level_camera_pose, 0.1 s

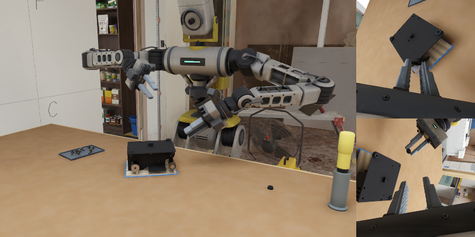R -93 161 1088, 55 55 -63, 49 -82 -29, 28. L 39 284 994, -82 56 4, 47 65 60, 17. Base. Camera 418, 0 23 97, 100 0 0
R477540522555555437549418471028 L510571499418556504547565560017 B500500500

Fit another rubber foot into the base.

L506567502412543521542549576011
